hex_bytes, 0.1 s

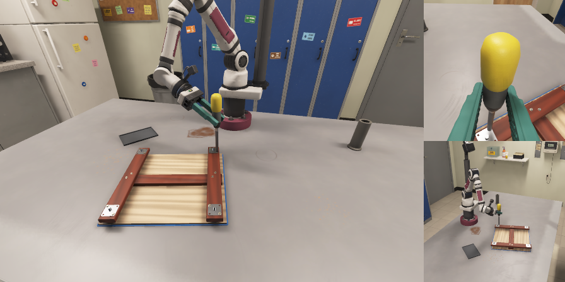R 13 272 574, 74 49 -46, -53 0 -85, 29. Camera 434, -1 52 85, 100 2 0

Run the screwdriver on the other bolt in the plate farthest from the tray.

7EB80380B800800800FFF
